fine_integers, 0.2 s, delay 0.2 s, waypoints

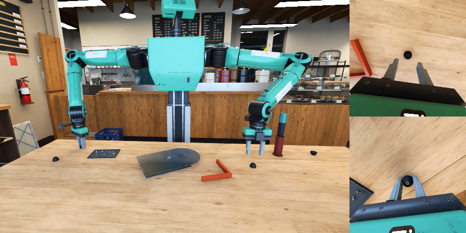R 253 -566 14, 0 0 -100, -49 -87 0, 27. L 397 385 74, -1 0 -100, 2 100 0, 46. Base. Camera 1146 82 431, -97 -9 -24, -9 100 -1
25259,-56618,1367,30371,-8017,-59,2701,39727,38490,7366,-270,-31357,-74,4646,0,0,0

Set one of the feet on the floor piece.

25421,-56235,5731,30359,-8030,-28,1540,39733,38491,7366,-393,-31382,-83,4646,11,22,3
